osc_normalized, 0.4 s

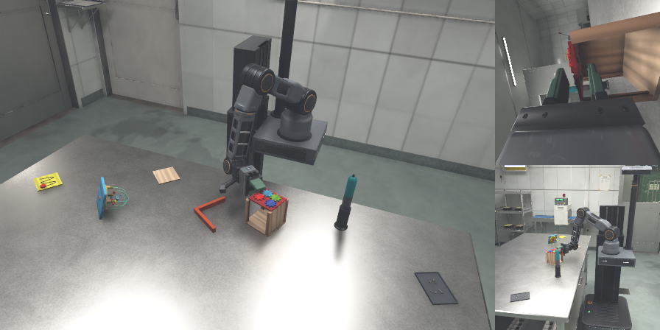R 49 -467 109, 76 -65 -1, -1 1 -100, 33. Base. Camera 321 -1443 872, -26 80 -54, 94 34 5

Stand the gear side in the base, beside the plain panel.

[0.069, -0.045, -0.002, 0.000, 0.000, 0.000, 0.29, 0.000, 0.000, 0.000]
